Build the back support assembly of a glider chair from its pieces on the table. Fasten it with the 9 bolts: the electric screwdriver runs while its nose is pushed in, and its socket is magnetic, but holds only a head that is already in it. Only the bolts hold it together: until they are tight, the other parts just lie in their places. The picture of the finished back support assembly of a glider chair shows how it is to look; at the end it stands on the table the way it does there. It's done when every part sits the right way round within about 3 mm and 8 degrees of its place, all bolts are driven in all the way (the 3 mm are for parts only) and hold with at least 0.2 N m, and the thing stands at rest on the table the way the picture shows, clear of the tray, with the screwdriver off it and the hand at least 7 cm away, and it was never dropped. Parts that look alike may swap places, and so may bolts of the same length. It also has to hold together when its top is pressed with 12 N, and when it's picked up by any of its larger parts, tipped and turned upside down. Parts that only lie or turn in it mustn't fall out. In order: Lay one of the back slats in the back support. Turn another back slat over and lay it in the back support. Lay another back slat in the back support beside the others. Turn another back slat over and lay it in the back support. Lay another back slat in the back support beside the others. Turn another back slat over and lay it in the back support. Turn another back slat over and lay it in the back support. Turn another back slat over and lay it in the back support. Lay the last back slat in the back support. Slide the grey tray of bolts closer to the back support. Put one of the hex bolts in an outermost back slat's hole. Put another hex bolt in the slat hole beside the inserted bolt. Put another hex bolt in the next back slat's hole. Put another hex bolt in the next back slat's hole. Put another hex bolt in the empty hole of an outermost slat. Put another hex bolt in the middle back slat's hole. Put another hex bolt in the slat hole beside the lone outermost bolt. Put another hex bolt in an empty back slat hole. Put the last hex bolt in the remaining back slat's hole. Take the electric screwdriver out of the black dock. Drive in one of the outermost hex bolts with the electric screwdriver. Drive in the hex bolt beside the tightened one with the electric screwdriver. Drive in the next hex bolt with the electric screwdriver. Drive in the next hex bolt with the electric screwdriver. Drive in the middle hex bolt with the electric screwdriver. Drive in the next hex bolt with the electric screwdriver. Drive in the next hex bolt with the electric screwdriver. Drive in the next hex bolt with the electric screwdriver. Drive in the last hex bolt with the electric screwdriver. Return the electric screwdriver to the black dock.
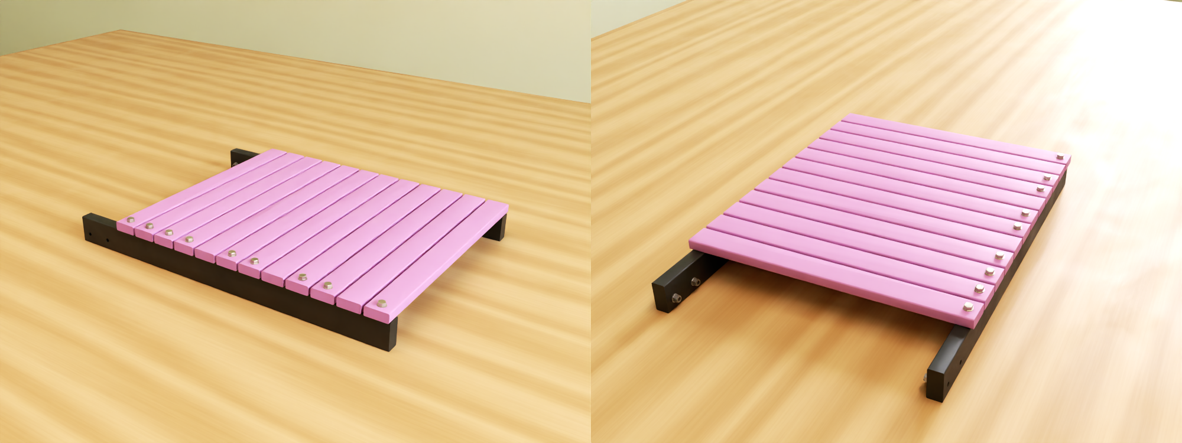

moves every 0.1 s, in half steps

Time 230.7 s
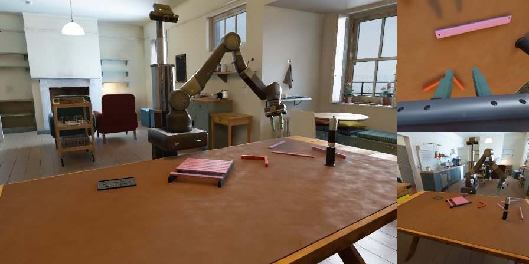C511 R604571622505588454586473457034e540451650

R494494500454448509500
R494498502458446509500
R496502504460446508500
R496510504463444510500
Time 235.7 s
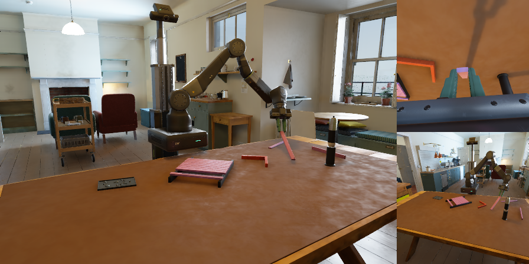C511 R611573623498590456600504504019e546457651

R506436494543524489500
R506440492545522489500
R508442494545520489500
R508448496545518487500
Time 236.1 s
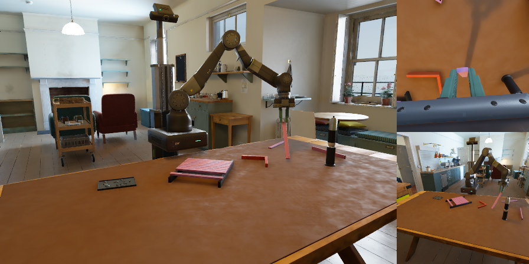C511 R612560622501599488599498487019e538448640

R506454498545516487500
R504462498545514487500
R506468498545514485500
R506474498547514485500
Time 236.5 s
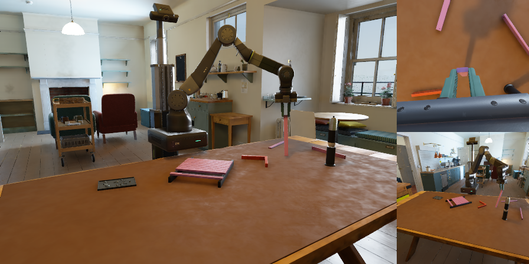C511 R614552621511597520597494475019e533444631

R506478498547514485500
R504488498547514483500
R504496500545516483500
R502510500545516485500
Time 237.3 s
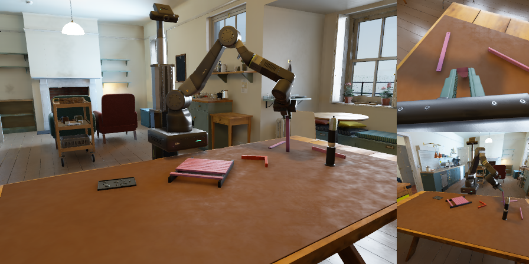C511 R615555619537565566588499452019e535449611

R467524454494502504500
R460534442483500511500
R454546433475500516500
R453558427467500520500
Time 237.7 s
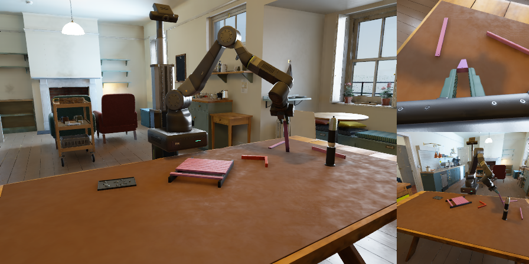C511 R608561606534572560587499451020e534450606

R455570427459500525500
R460578432454500527500
R462582442452500527500
R469584452453500525500
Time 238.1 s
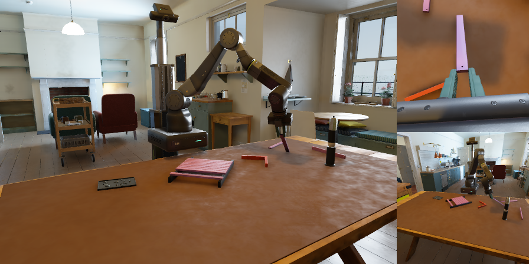C511 R600577591520592535587500451020e537453607

R475586459457500523500
R482582467461500520500
R487570479469500516500
R491556491477498511500
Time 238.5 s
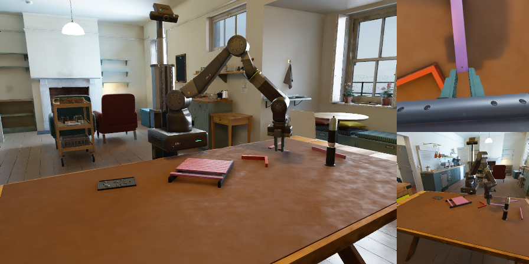C511 R596594584506599510587500450020e546461610

R494544494484498507500
R494536496488500505500
R494532496490500505500
R496528498
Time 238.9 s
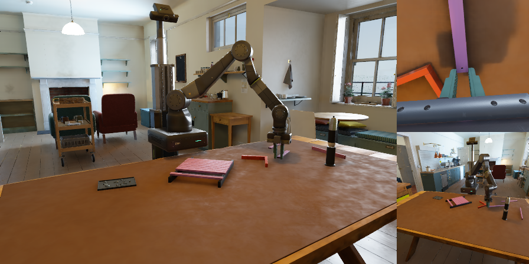C511 R595603583501600501587500451020e551467612

R498522500
R498514500498500500515
R498506500498500500513
hold
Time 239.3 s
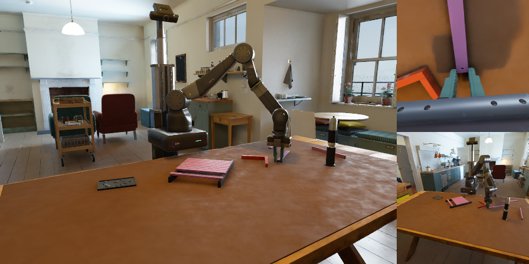C511 R595606583500600500587500451019e553470612

hold
hold
hold
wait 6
R500492502
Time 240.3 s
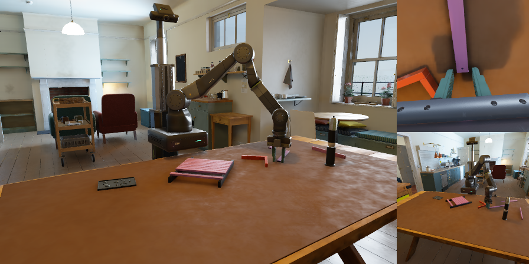C511 R595606583500600500587500451032e553470612

R502482504496500502500
R511474513492500504500
R522472529486500507500
R529476540485500509500
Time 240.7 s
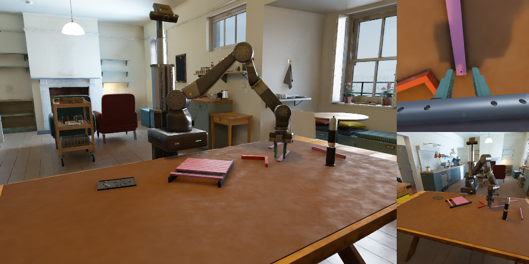C511 R599601587496600493587500451032e553468617

R529484542485500509500
R520490533488500507500
R513492521492500502500
R507492514496500502500
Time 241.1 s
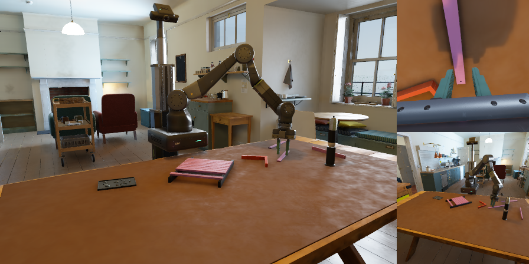C511 R603599594492599485587500451032e555469625

hold
R500498502
hold
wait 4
R498498502500500498503
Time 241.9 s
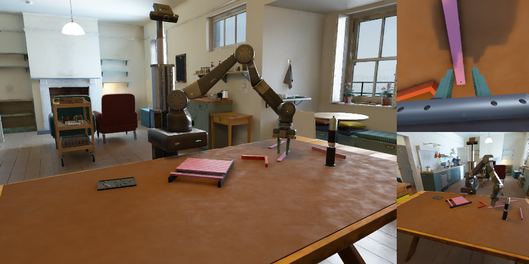C511 R604599594491598485587500451032e556469625

R501498510
R505500522502500500500
R514504537508500496500
R521510551511500491503
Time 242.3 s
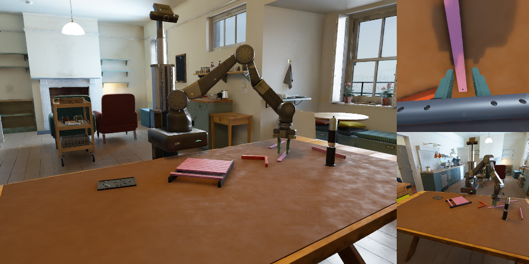C511 R606600600494599489587500451032e556469627

R519512553517500489503
R517512547519498489503
R510512529515498491503
R503514514508500498496
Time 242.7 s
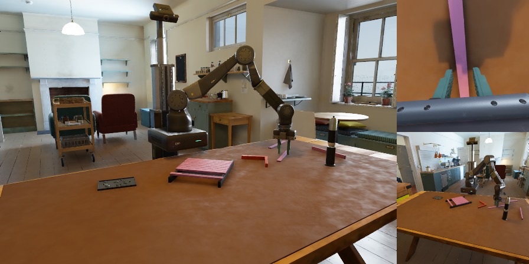C511 R610603608500600500588500452035e557470629

R500514504
R498514502
R498506500500500498506
R498500500
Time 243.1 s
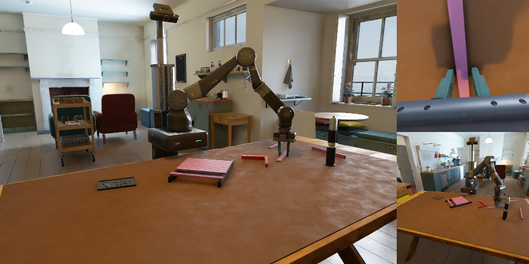C511 R610606609500600500587500451031e558472629

hold
R496498500500500500489
hold
R498498500
hold
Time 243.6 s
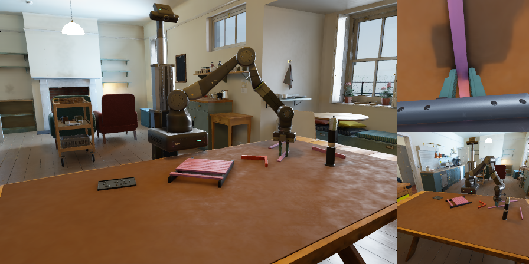C511 R610606608500600500587500451021e558472629

hold
hold
R498498500500500500480
hold
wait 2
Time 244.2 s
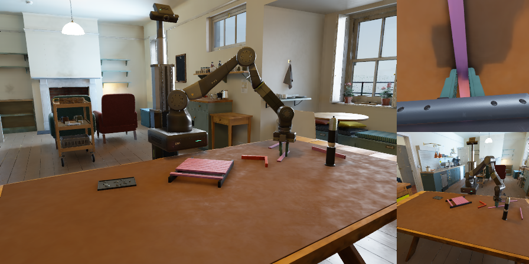C511 R610606608500600500587500451019e558472629

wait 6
R496490500
R492476496
R477462489500502500500
R458452476500508500500
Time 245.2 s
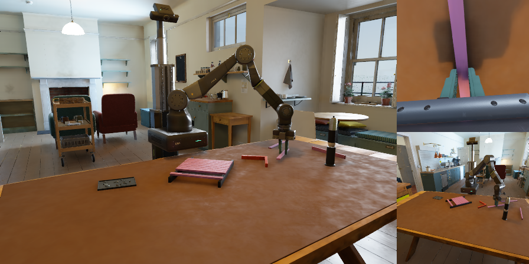C511 R608602607500600500587500451019e556469628

R440448466500516502500
R425450456500522504500
R415458449500526504500
R411466445500528504500
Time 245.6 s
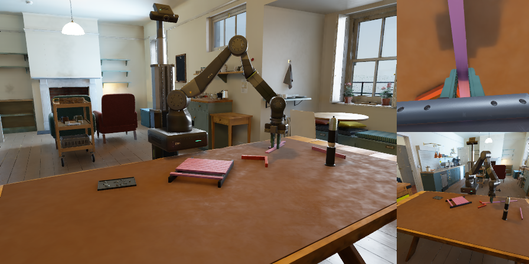C511 R593592598499600500579501438019e546457623

R408474443500528504500
R409478445500528506500
R407480446500528506500
R407480448498526504500
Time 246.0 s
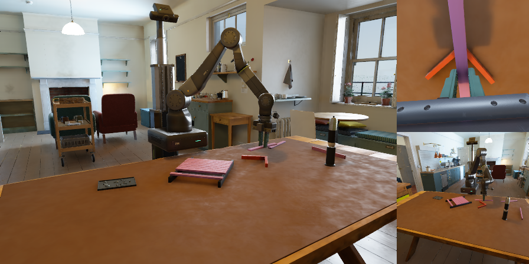C511 R573587586496600502564504423019e536450614

R407482448498526504500
R407484448498526504500
R409488445498526504500
R408492443498526504500
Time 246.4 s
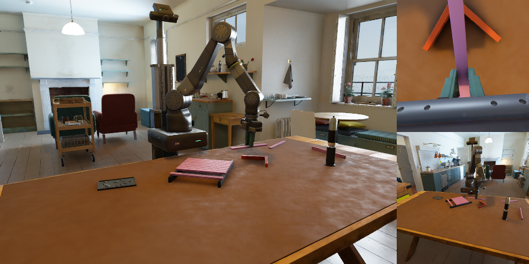C511 R554584575494600502548505412019e527444607

R406494442498526506500
R406494444498526506500
R405492446498526504500
R405494446498526504500
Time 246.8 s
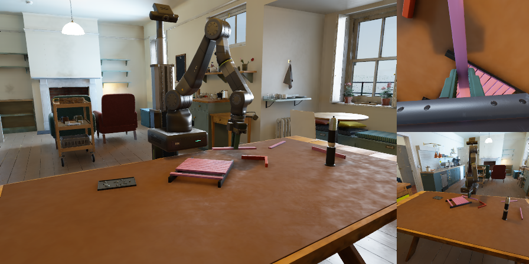C511 R534583562491600503530506405019e517442597

R405496446498526504500
R407498448496526506500
R407498450496528506500
R407498448496528506500
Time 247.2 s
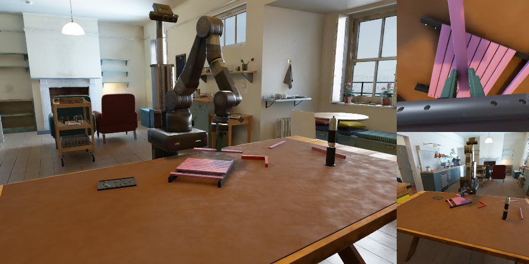C511 R514582551488599504510505401019e508442588

R406502444496528504500
R408506441496528506500
R410510443496530506500
R415512445494530506500
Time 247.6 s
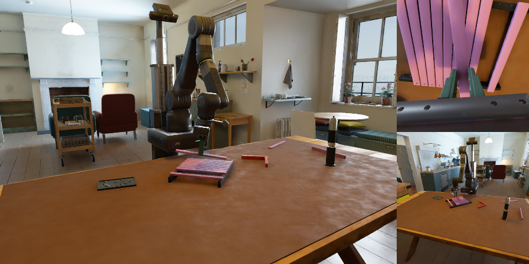C511 R496583540486599505491503400019e498444578

R425516452494526506500
R438520464496520504500
R456522477498514502500
R475518487
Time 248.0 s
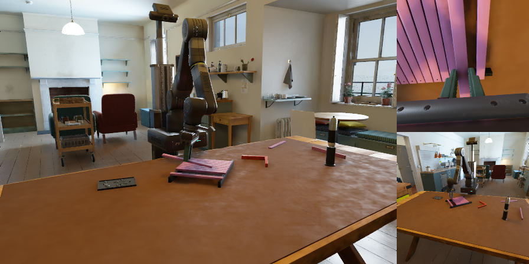C511 R480588530484599505472500404019e491448569

R492512496
R500506500
hold
hold
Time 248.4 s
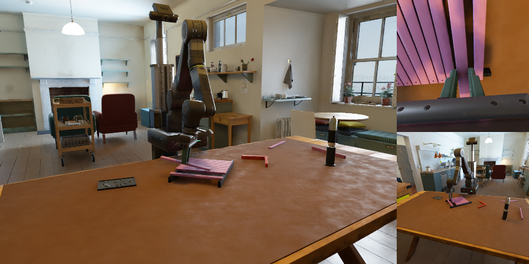C511 R479590529484599505472500404019e491449568

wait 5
R504498500
R516500499
R534506496498500494500
R552512493495500484500
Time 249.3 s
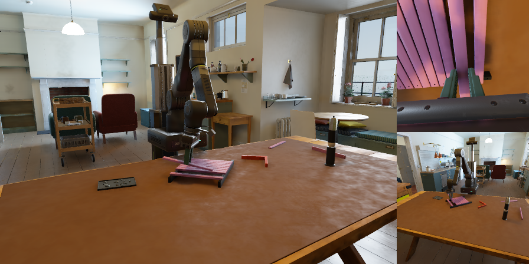C511 R483590529485599504472500404019e493450568

R558516492493500478500
R550520495493500480500
R534522498495500484500
R516520501
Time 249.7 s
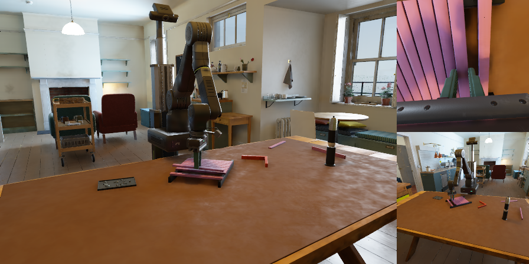C511 R493595527499600500472500404019e496452566

R502516502
R500512502
R500510502
hold
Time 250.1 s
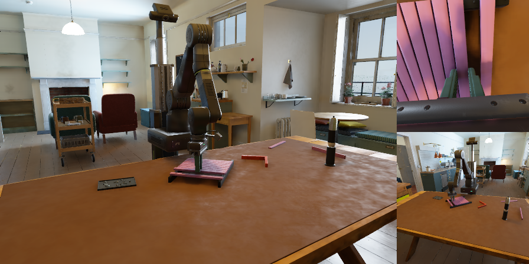C511 R494598527500600500472500404019e496454564

hold
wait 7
R498498502500500500514
R498498502500500500507
hold
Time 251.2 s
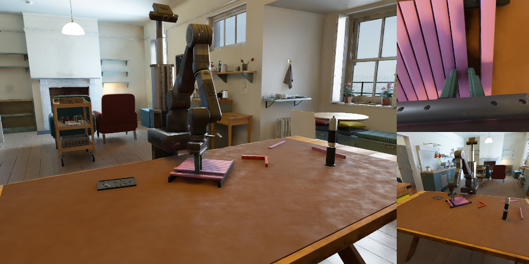C511 R494598527500600500472500404027e496455564

R500500502
hold
hold
R500496502
R500486502
